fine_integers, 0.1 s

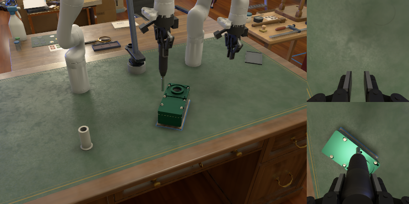R 398 -32 318, 1 0 -100, -100 0 -1, 35. L 385 318 221, 0 0 -100, -99 16 0, 17. Camera 1319 -482 829, -73 32 -60, 40 91 0
39825,-3189,31845,-22152,22213,-64,3540,38534,31814,22090,-20365,23897,-52,1742

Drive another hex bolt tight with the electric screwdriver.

39804,-2740,31345,-22149,22212,-62,2559,38527,31817,22092,-20363,23898,-54,1742
